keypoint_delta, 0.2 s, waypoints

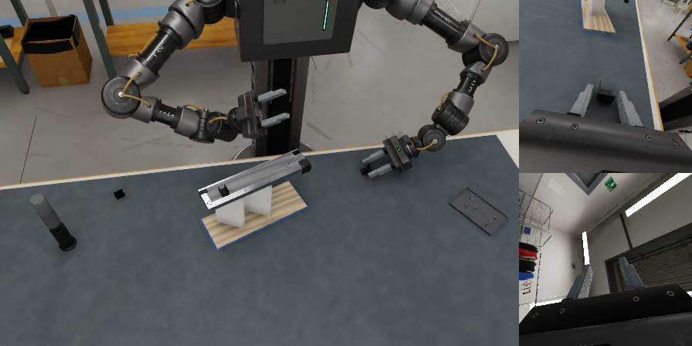R 58 715 775, 75 -62 -24, -13 -49 86, 49. L 361 1080 875, -85 50 -17, -20 0 98, 44. Base. Camera 1099, 0 78 62, 100 -1 0

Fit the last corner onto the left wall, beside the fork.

R500500500501502502500501501 L500500501500499494499499503 B500500500
